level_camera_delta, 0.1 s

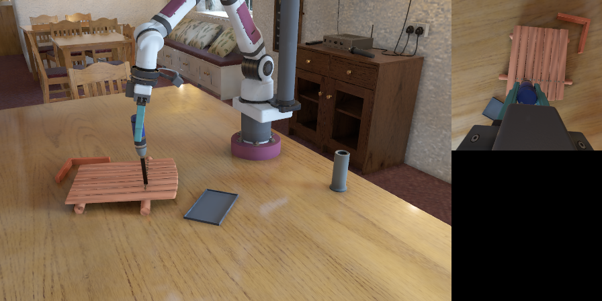R -231 370 940, -20 98 -2, -13 -1 99, 30. Camera 550, -1 41 91, 100 1 0

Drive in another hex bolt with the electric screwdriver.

R500500498501500500490
